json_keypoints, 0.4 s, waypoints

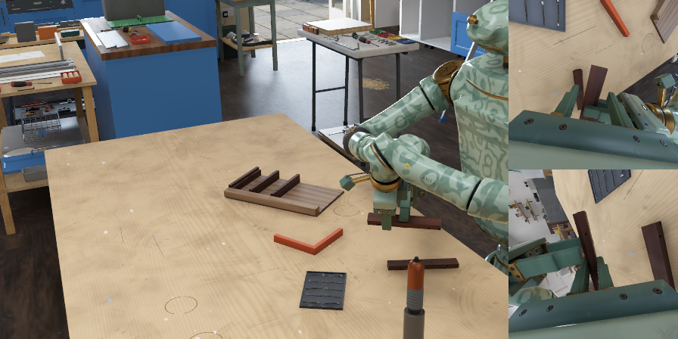R 470 108 902, 51 72 -47, -27 -38 -88, 15. L 505 97 917, -27 -39 -88, -51 -72 47, 52. Base. Camera 1199 1295 1598, -28 -88 -38, -94 32 -6
{"right": {"points": [408.9, 21.7, 958.2, 474.7, 115.0, 917.5, 465.1, 101.7, 886.4]}, "left": {"points": [537.9, 142.8, 1022.5, 487.3, 70.7, 933.5, 523.5, 122.4, 899.8]}, "base": [0.0, 0.0, 0.000]}

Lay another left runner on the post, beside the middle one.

{"right": {"points": [411.5, 0.7, 958.4, 475.9, 92.1, 912.8, 467.9, 81.5, 888.5]}, "left": {"points": [545.5, 177.6, 1074.5, 507.2, 103.3, 981.2, 536.4, 161.0, 950.7]}, "base": [0.0, 0.1, 0.000]}
